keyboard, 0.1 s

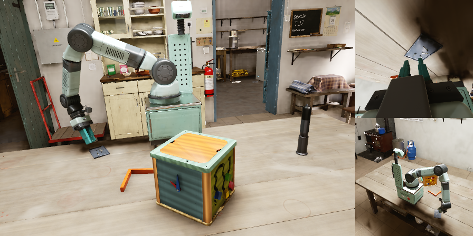R -458 464 1084, 38 88 -28, 32 16 94, 24. Camera 536, -2 33 95, 100 6 0

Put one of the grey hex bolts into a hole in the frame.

> d5 f2 s2 k2 e5 l3
